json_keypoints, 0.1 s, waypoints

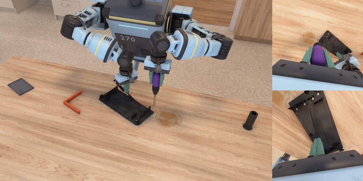R 415 46 104, 0 1 -100, 79 -62 -1, 0. L 498 222 271, 0 0 -100, 0 -100 0, 34. Base. Camera 1341 382 942, -73 -22 -65, -30 95 1
{"right": {"points": [415.3, 45.1, 224.2, 406.9, 52.4, 104.3, 422.7, 40.1, 104.2]}, "left": {"points": [498.5, 221.6, 391.3, 498.1, 194.6, 271.2, 498.0, 249.0, 271.3]}, "base": [0.0, 0.0, 0.000]}

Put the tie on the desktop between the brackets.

{"right": {"points": [404.7, 56.3, 193.7, 396.3, 64.6, 73.9, 411.8, 51.9, 73.6]}, "left": {"points": [498.0, 221.5, 392.4, 498.0, 198.8, 272.4, 498.0, 244.1, 272.4]}, "base": [-0.4, 0.4, 0.000]}
